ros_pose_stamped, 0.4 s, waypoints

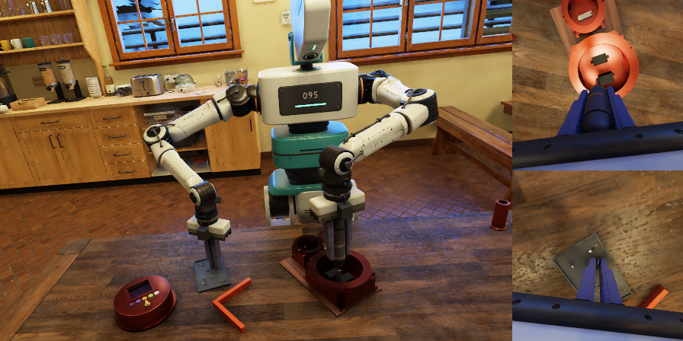R 374 -347 15, 0 0 -100, 40 92 0, 8. L 522 17 149, 0 2 -100, -36 93 2, 36. Base. Camera 1256 -121 718, -91 -7 -40, -3 99 -10
right_pose: {position: {x: 0.3745, y: -0.3467, z: 0.0150}, orientation: {x: 0.203, y: 0.979, z: -0.001, w: 0.002}}
right_gripper: {position: 0.0081}
left_pose: {position: {x: 0.5216, y: 0.0171, z: 0.1492}, orientation: {x: -0.185, y: 0.983, z: 0.008, w: 0.000}}
left_gripper: {position: 0.0356}
base: {forward: 0.0000, left: 0.0000, turn_left: 0.000}

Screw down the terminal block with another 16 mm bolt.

right_pose: {position: {x: 0.3745, y: -0.3469, z: 0.0141}, orientation: {x: 0.201, y: 0.980, z: -0.001, w: 0.002}}
right_gripper: {position: 0.0002}
left_pose: {position: {x: 0.5206, y: 0.0173, z: 0.1441}, orientation: {x: -0.185, y: 0.983, z: 0.008, w: -0.001}}
left_gripper: {position: 0.0000}
base: {forward: -0.0001, left: 0.0000, turn_left: 0.000}
